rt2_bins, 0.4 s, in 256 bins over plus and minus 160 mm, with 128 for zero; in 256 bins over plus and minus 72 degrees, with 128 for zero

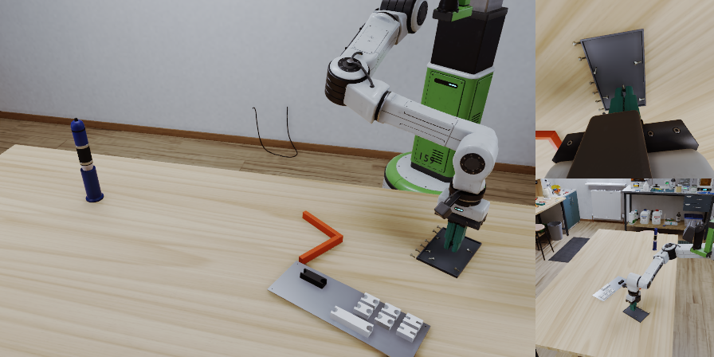R 671 439 41, 1 1 -100, -18 98 1, 6. Base. Camera 1517 776 721, -56 -64 -53, -75 66 0

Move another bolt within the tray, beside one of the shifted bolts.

0 124 131 128 124 124 74 246 128 128 128
